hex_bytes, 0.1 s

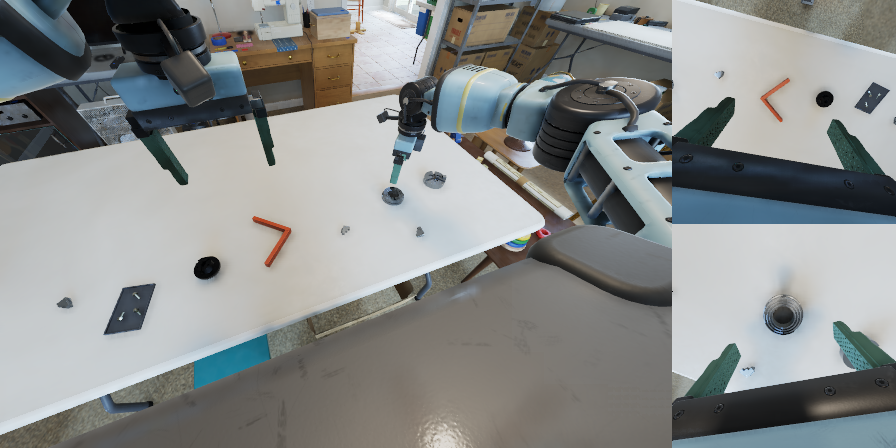R 194 446 552, 0 100 0, 41 0 91, 110. L -154 201 256, 0 100 0, -94 0 -34, 110. Base. Head -20 53. Camera 573, 0 80 60, 100 0 0

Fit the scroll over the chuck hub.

7FB7F4819800800800000800800800800800800000800800800800800
